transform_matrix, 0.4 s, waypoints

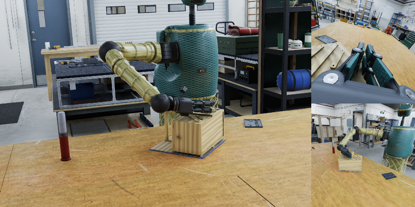R 833 -225 205, 5 99 -16, 100 -5 -3, 6. Base. Camera 2424 -895 626, -94 25 -22, 26 96 -5
matrix: 0.036 0.998 0.047 0.833 0.161 -0.052 0.986 -0.225 0.986 -0.028 -0.163 0.205; gripper: 0.006
base: 0.000 0.000 0.000

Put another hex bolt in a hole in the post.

matrix: 0.037 0.998 0.046 0.834 0.159 -0.052 0.986 -0.226 0.987 -0.029 -0.160 0.201; gripper: 0.000
